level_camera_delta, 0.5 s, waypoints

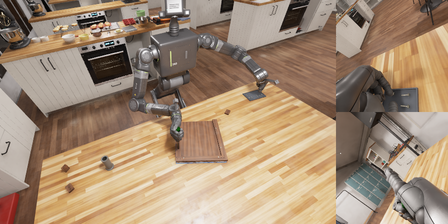R 47 651 499, 67 -3 -75, -75 -6 -66, 0, tips 66 95 80, 22 40 71, 5 38 71, -11 36 69, -28 41 73. L 672 806 1027, 4 100 3, -69 5 -73, 3, tips 17 -34 106, 18 -60 108, 6 -44 74, -10 -40 66, -21 -39 60. Base. Camera 850, -5 69 72, 100 7 0

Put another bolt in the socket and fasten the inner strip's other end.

R500499500500500500500t498501500i500502496m500502495r499501496l500500499 L500513498501497500499t500500500i500500500m500500500r500500500l500500500 B500500500
